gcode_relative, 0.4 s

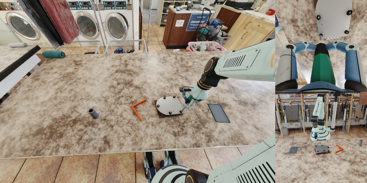R 335 -111 165, 0 4 -100, 84 -54 -2, 28, tips 0 -22 132, 19 10 133, -19 11 132. Base. Camera 58 207 638, 62 -3 -79, -4 -100 0

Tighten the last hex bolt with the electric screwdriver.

G91 G1 X-0.1 Y-0.4 Z5.5 A0.0 B0.0 C0.0 S13.7
